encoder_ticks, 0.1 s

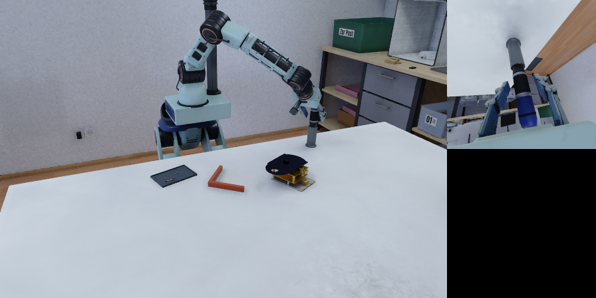R joints 1 49 46 91 14 52 -101, 388 427 144, -41 57 -71, -81 -58 0, 64. Torso joints 278. Base. Camera 1581 -430 663, -85 32 -43, 35 93 -1
2063,2607,2575,3089,2209,2645,900,64,278,0,0,2048

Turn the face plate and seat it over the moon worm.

2079,2594,2579,3078,2210,2674,900,64,278,0,0,2048
